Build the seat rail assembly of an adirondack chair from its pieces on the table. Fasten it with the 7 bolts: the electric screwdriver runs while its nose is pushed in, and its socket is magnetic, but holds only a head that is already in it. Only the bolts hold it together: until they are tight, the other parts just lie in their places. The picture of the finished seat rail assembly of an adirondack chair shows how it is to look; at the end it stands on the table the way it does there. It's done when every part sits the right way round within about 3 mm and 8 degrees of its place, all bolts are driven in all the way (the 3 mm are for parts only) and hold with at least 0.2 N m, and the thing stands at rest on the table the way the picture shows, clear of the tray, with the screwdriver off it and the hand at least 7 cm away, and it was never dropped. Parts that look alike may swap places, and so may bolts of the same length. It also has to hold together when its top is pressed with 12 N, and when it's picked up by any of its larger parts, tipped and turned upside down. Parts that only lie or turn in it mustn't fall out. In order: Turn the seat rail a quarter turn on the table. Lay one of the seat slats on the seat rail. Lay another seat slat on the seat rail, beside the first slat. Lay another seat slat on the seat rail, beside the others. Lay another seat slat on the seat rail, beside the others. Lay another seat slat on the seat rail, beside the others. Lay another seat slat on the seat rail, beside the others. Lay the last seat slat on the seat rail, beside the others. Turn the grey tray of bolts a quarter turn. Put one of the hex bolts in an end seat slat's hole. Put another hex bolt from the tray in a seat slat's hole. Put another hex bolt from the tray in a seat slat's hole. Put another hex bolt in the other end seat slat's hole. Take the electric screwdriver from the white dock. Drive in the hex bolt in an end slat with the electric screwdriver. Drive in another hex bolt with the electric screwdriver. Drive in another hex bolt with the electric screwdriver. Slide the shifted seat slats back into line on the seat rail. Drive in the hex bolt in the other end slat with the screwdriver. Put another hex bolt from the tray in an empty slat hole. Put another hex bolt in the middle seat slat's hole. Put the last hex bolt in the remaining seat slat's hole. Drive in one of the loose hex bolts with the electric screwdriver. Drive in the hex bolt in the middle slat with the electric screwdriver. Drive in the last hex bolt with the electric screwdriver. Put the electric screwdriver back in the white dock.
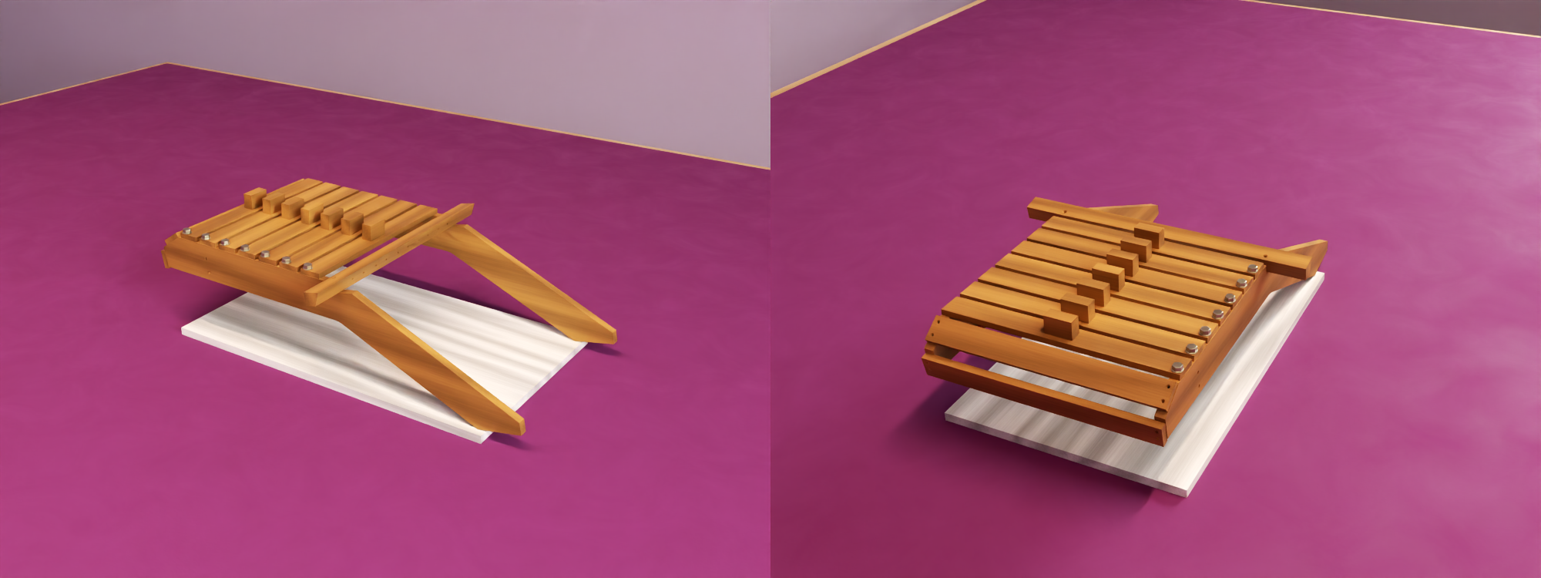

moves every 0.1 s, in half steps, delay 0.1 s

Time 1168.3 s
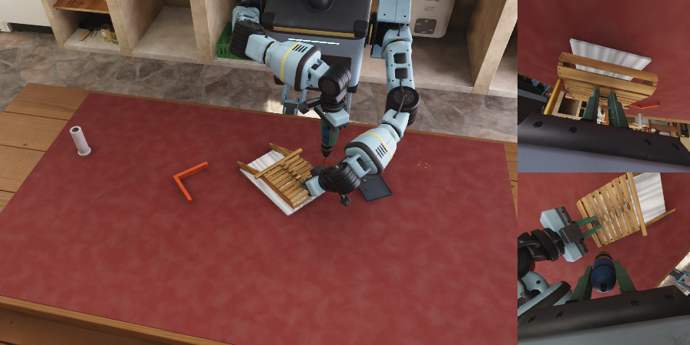C548 R544750509499600500454500589036e485692558 L528788500456571555421500438016e600734528

hold
hold
hold
hold
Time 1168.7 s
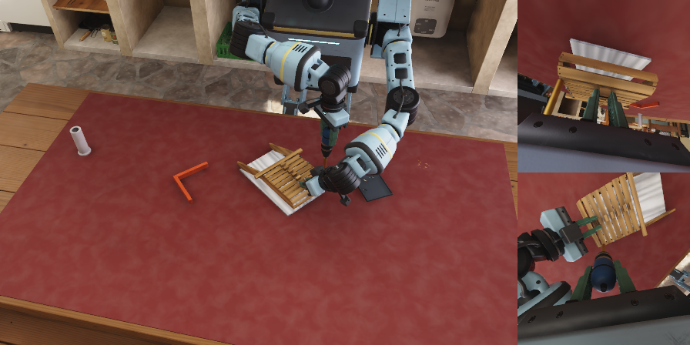C548 R544750509499600500454500589036e485692558 L528788500456571555421500438016e600734528

hold
hold
hold
R500510500
